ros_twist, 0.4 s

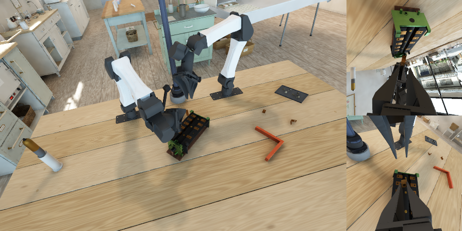R 282 -35 160, -35 73 -58, 61 65 45, 13. L 222 16 181, 71 -35 -61, 65 65 39, 23. Camera 820 -148 682, -70 9 -70, 23 97 -11

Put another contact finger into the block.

right_twist: {linear: {x: -0.017, y: 0.022, z: 0.003}, angular: {x: -0.04, y: 0.17, z: -0.05}}
right_gripper: {position: 0.012}
left_twist: {linear: {x: 0.000, y: 0.000, z: 0.000}, angular: {x: 0.00, y: 0.00, z: 0.00}}
left_gripper: {position: 0.023}
